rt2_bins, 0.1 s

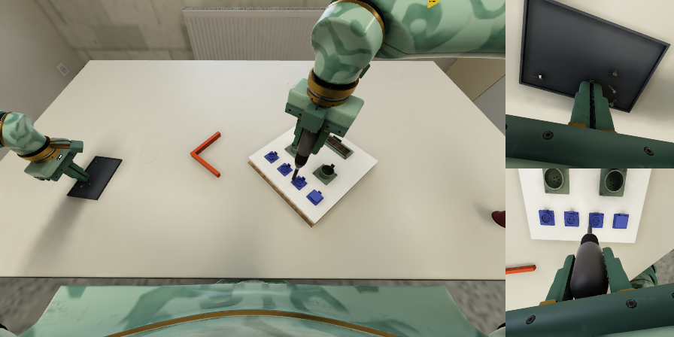R 424 -117 211, 0 0 -100, -57 -82 0, 34. L 452 533 15, 0 0 -100, -100 6 0, 3. Base. Head 0 58. Camera 170 0 515, 53 0 -85, 0 -100 0

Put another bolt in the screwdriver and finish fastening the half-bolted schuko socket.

0 128 128 128 128 128 128 255 128 128 128 128 128 128 240 128 128 128 128 128
